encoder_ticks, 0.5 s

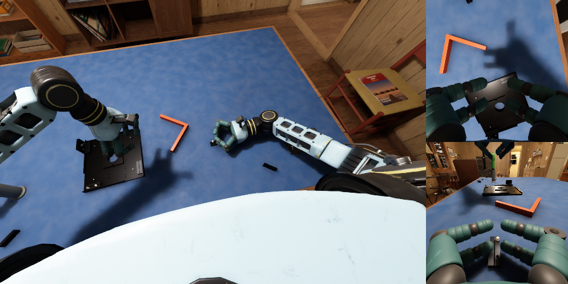R joints 14 43 -45 85 132 -60 -18, 395 -77 797, -1 98 -19, 100 1 0, 9, tips 19 -12 109, 19 13 109, -19 13 109, -19 -13 109. L joints 53 58 -58 122 84 -92 39, 383 175 910, -7 -20 -98, -94 33 0, 26, tips 19 21 109, 19 -21 109, -19 -21 109, -19 21 109. Torso joints 680. Base. Camera 114 -14 1359, 43 -10 -90, -22 -97 0
2210,2538,1542,3013,3553,1368,1848,9,19,-12,109,19,13,109,-19,13,109,-19,-13,109,2655,2713,1394,3440,3005,999,2490,26,19,21,109,19,-21,109,-19,-21,109,-19,21,109,680,0,0,2048

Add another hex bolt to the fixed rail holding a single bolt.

2355,2766,1423,3258,3258,1460,2227,9,19,-12,109,19,13,109,-19,13,109,-19,-13,108,2654,2713,1393,3439,3005,1000,2489,25,19,21,109,19,-21,109,-19,-21,109,-19,21,109,680,0,0,2048
